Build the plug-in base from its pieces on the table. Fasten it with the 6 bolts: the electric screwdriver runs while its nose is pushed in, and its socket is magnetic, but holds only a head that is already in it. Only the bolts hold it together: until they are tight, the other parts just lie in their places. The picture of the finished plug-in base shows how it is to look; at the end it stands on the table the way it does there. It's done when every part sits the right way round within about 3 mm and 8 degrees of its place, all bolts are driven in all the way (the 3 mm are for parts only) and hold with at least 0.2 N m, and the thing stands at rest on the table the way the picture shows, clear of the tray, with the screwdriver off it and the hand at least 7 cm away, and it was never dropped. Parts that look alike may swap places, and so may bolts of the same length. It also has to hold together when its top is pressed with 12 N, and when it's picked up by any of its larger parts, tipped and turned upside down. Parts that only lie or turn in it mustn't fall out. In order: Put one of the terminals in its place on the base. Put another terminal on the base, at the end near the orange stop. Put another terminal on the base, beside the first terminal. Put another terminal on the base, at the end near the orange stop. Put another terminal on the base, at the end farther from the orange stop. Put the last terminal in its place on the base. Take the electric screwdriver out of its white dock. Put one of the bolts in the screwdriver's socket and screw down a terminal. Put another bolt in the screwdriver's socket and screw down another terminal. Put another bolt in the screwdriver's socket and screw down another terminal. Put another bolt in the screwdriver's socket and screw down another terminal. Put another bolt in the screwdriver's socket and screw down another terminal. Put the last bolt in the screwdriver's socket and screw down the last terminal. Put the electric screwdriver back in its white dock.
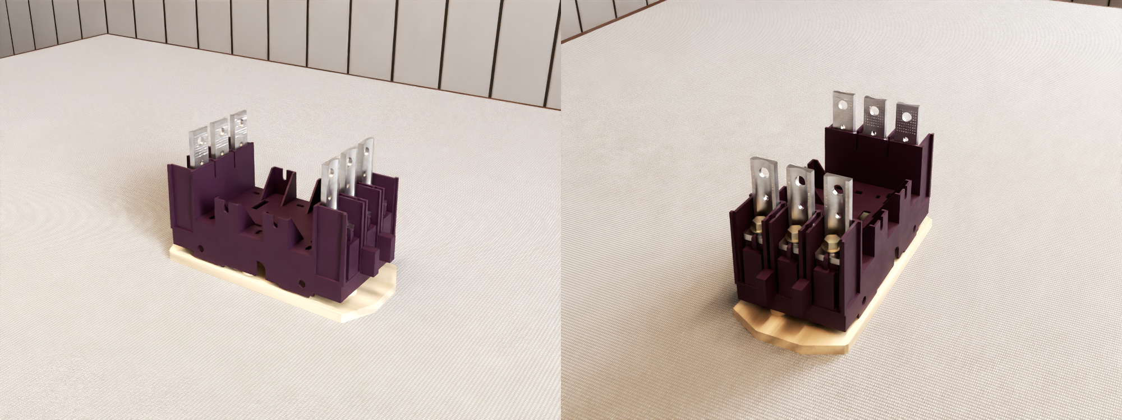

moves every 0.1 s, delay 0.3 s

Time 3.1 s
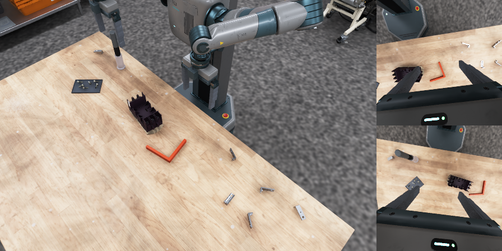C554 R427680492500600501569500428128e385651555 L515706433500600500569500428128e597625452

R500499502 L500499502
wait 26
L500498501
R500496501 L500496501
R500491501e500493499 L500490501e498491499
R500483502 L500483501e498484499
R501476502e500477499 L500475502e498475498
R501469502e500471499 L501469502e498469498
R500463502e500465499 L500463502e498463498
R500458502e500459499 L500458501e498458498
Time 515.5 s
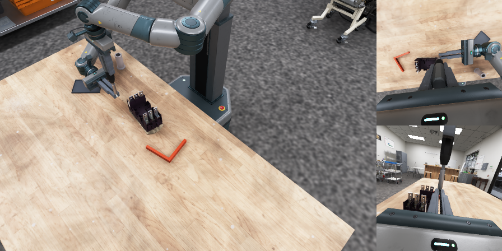C554 R425734462570500428428500430006e399722592 L425698462502600501431500572029e506641444

R501499502
R498499505
R494498509 L501497501
R487497517 L501494501
R480495524 L501489501
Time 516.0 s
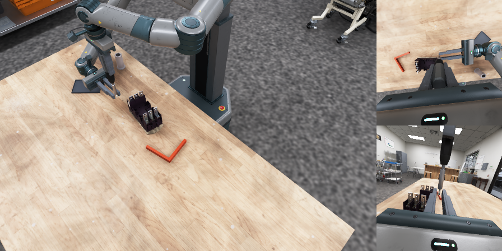C554 R425734462570500428428500430017e399722592 L425698462502600501431501572029e506641444

R477492527 L507484499500502500500
R478487526 L515481497500505500500
R483486520 L530488492499510499500
R489487513 L544497487499514499500
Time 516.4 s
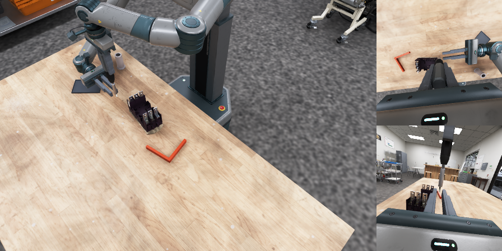C554 R421734467569500428428500431017e397722596 L425697462502600501431501572029e506640444

R495491507 L554507482499517499500
R498494503 L560512479499519498500e554508486
Re498501499 L562514478499520498500
L562514478499520497500
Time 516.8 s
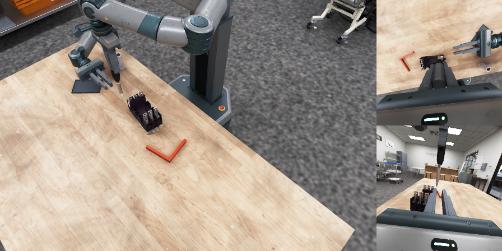C554 R415730472569500428428500431017e393721602 L434694460502600499439502579029e513639442

L560513479499519498500
L557513481499518498500
L549513485499516498500
L540513490499513498500
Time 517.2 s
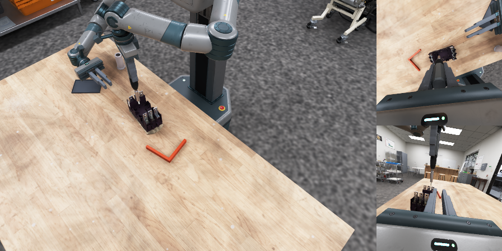C554 R415729473570500428428500430017e392721603 L452699452503600498457504590029e531641437

L525515497499509498500
L512517504
L503516507
L498512508500501500500
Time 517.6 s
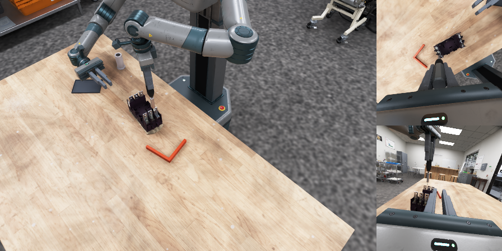C554 R415729473570500428428500430017e392721603 L468704447504600496473505596029e547644436

L498507506
hold
hold
hold
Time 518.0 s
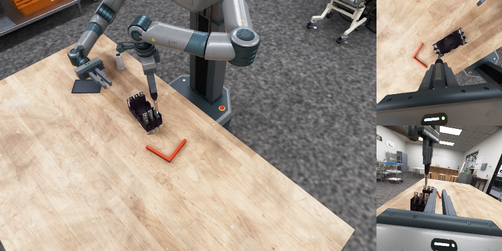C554 R415729473570500428428500430017e392721603 L469709448505600495476506597029e549647436

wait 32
L500498502
L500499502
L499500503
L498502503
L498503503
L498504503
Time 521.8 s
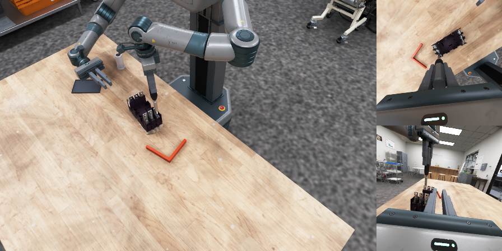C554 R415729473570500428428500430017e392721603 L469710449505600496476505597029e549647436

L498504503
L499504503
L499504503
L499504503
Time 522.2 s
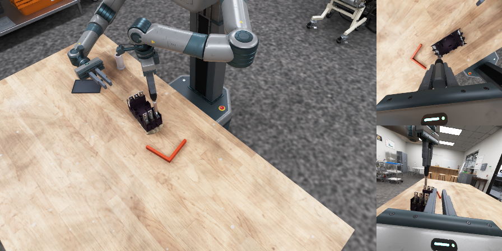C554 R415729473570500428428500430017e392721603 L468712449505600496476505597029e548648436

L499504503
L500504503
L500504503
L500504503
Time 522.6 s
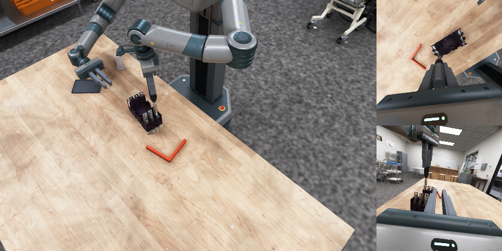C554 R415729473570500428428500430017e392721603 L468714450505600495476506597029e548649436

L500504502
L500503501501500501500
L501502500502500502500
L502501499503500502500
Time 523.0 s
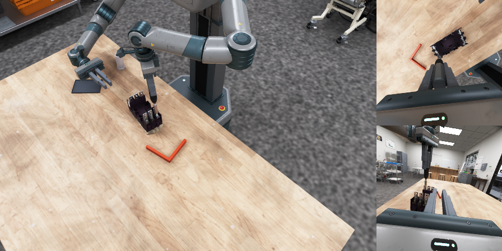C554 R415729473570500428428500430017e392721603 L468716450506600495476506597029e548650436

L503500498503500503500
L503500498503500503500
L503501498503500502500
L502502498
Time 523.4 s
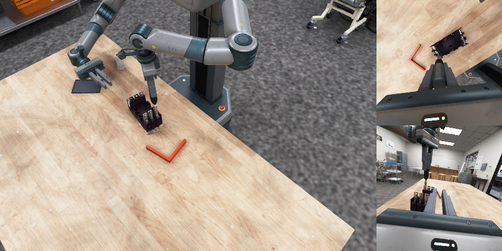C554 R415729473570500428428500430017e392721603 L468717449504600496476505597029e549651436

L502503499502500501500
L501503500
L501503501
L500502501
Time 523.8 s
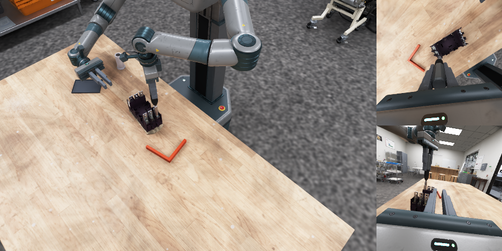C554 R415729473570500428428500430017e392721603 L469718448502600500476501597029e552652436

L499502502
hold
hold
L500498501500500500500
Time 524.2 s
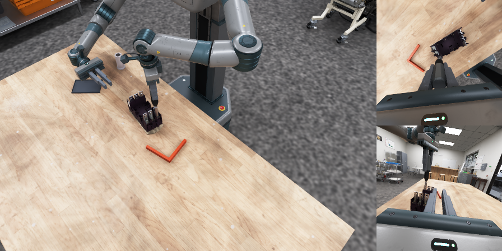C554 R415729473570500428428500430017e392721603 L469719448502600500476500597029e553652436

hold
hold
hold
hold
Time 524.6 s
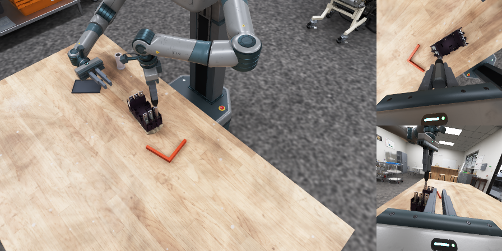C554 R415729473570500428428500430017e392721603 L469719448502600500476501597029e552652436

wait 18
R500499501500500500483
R502498500501500501500 L500499501500500501500
R506498499502499503500
R513496496504497507500 L500500501
R520495493507495511500 L500502502
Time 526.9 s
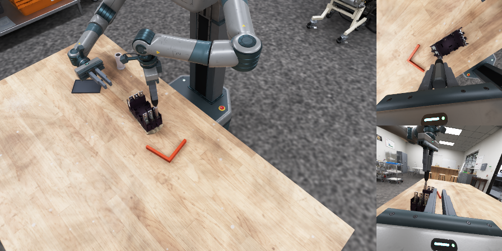C554 R415729473570500428428500430003e392721603 L469719448502600500476500597029e552652436

R529495489511493516500 L500505502
R535496485515492521500 L500506501
R541500483517490525500 L500507501
R544505482518489527500 L500506501
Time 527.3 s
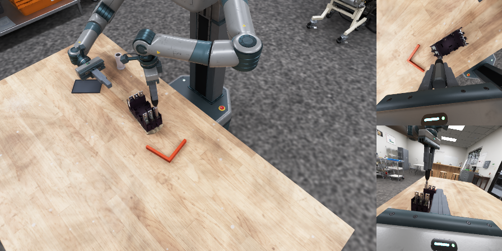C554 R418729471571507430430499429000e390719601 L469719448502600500476500597029e553652436

R545513483519487528500 L500506501
R544519484520487528500
R542526485519487527500
R539532485519487526500
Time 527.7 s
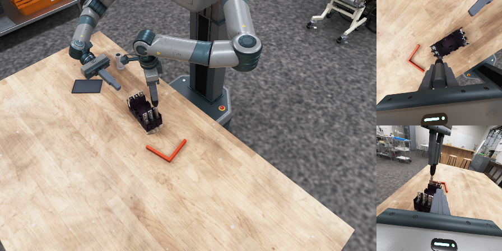C554 R430729466573535441438496422000e382705591 L469720448502600500476500597029e553653436

R536536486516489522500 L500505501
R532538487513491517500
R527539490508494512500 L500505501
R523538492
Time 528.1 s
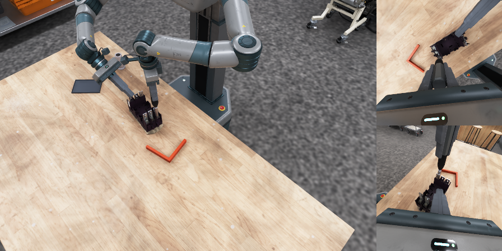C554 R444736461566565461451497413000e385689571 L469720448502600500476500597029e552653436

R518535494502499504500 L499505502
R515531495 L499505502
R510524496
R506516498 L500506501
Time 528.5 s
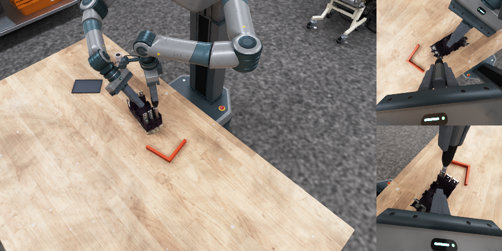C554 R453748457557578475459500409000e396686557 L469721448502600501476500597029e552653436

R503510499
R502506500
R501504501
hold
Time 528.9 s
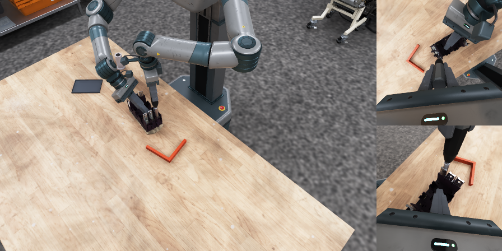C554 R457757455556579475459501409000e401690554 L469721448502600500476500597029e552653436

L500505501
L500505501
R500502501
hold
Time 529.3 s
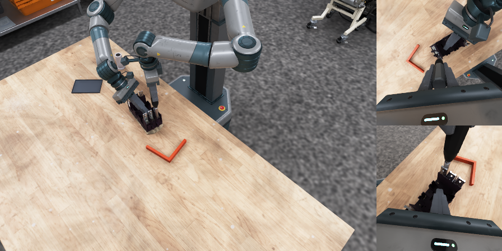C554 R457758455556579475459500409000e402690554 L469721448502600500476500597029e552654436

hold
hold
hold
hold
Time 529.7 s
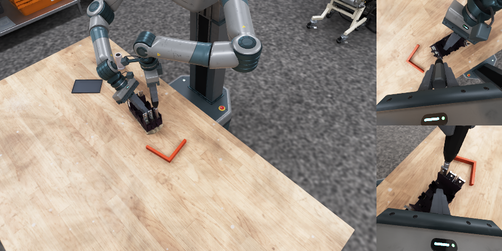C554 R457758455556579475459500409000e402690554 L469722448502600500476500597029e552654436

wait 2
L500503501
L499501501
L499499501
L499497501
L500497501
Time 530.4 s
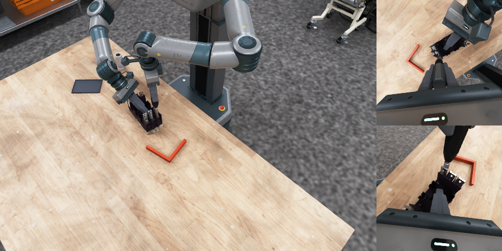C554 R457758455556579475459500409000e402690554 L469722448502600500476500597029e552654436

L500498501
hold
hold
hold
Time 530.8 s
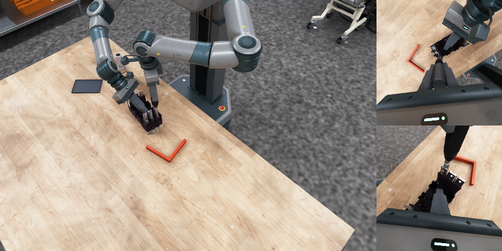C554 R457758455556579475459501409000e402690554 L469721448502600500476500597029e552653436

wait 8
L499499501
L499498501
L500496501
L500493501
L500490502
L499488502
